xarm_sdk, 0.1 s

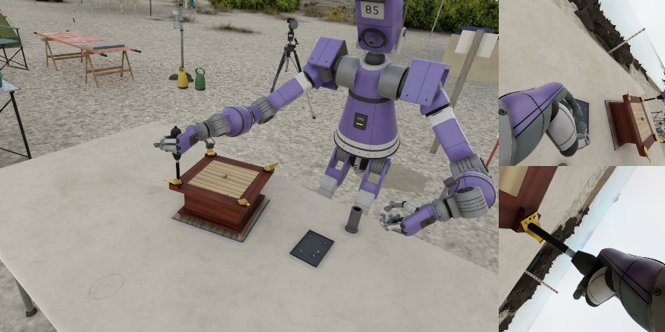R 745 -414 282, 62 -78 -9, 78 63 -8, 0, tips 12 50 118, 20 32 117, 7 41 73, -10 38 70. L 463 249 202, -18 -94 -28, -85 0 53, 3, tips 18 -34 106, 18 -60 108, 6 -43 74, -10 -40 66. Base. Camera 1339 376 763, -71 -50 -49, -61 79 7
right.set_servo_cartesian([745.2, -414.1, 281.9, -140.7, 83.1, 168.1])
right.set_gripper_position(0)
right.move_thumb(11.8, 50.4, 117.8)
right.move_index(20.3, 31.9, 116.8)
right.move_middle(6.8, 40.7, 73.2)
right.move_ring(-9.8, 38.3, 70.5)
left.set_servo_cartesian([462.7, 248.6, 202.0, 117.3, -53.1, -33.0])
left.set_gripper_position(26)
left.move_thumb(17.6, -33.8, 106.2)
left.move_index(18.4, -59.9, 107.7)
left.move_middle(6.0, -43.5, 74.2)
left.move_ring(-10.1, -40.2, 65.8)
base.move(0.0, 0.0, 0.0)

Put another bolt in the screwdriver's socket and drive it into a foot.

right.set_servo_cartesian([744.4, -413.2, 280.3, -141.7, 83.0, 167.0])
right.move_thumb(28.5, 69.7, 106.3)
right.move_index(22.1, 22.8, 111.1)
right.move_middle(6.9, 41.0, 70.1)
right.move_ring(-9.8, 39.2, 64.9)
left.set_servo_cartesian([462.6, 248.7, 202.1, 117.2, -53.1, -32.9])
left.move_thumb(18.0, -33.9, 106.5)
left.move_index(17.8, -60.4, 108.4)
left.move_middle(5.7, -43.9, 73.7)
left.move_ring(-10.1, -40.2, 65.9)
base.move(0.1, -0.2, 0.0)
